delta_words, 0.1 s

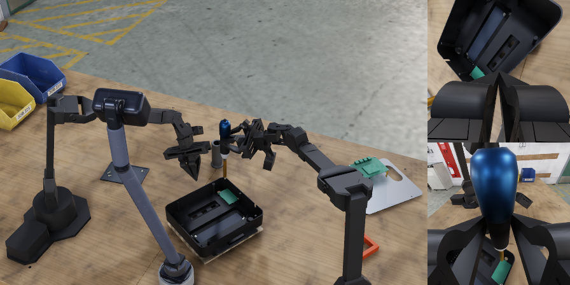R 14 1009 1259, -89 33 32, 33 -1 94, 29. L -75 1145 1247, 29 90 -33, -90 37 24, 0. Camera 1282, -1 63 78, 100 2 0

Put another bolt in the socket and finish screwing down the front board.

R left 11 down 25 away 4 tipaway 0 close 5 L left 20 down 9 near 15 tipaway 14 cw 10
